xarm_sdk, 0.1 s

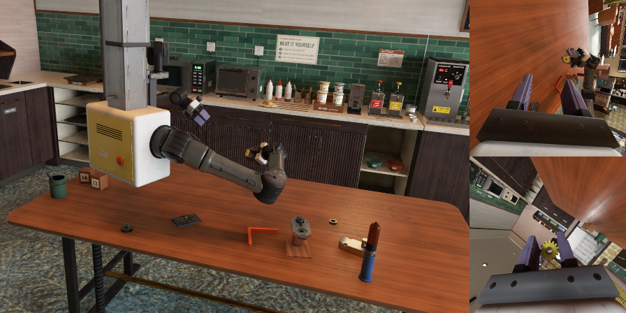R 566 -216 240, 18 92 -35, -71 -12 -70, 32. L 517 55 369, 36 -68 -64, -21 -73 65, 52. Base. Camera -978 -1232 867, 77 55 -33, 60 -80 6
right.set_servo_cartesian([565.5, -215.6, 240.5, -116.5, 39.0, -28.4])
right.set_gripper_position(294)
left.set_servo_cartesian([517.2, 54.9, 369.0, 134.4, -24.0, 6.4])
left.set_gripper_position(469)
base.move(0.0, 0.0, 0.0)

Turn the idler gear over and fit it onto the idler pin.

right.set_servo_cartesian([560.3, -162.0, 256.3, -111.3, 47.9, -21.8])
right.set_gripper_position(0)
left.set_servo_cartesian([521.5, 42.8, 358.8, 133.2, -23.7, 5.8])
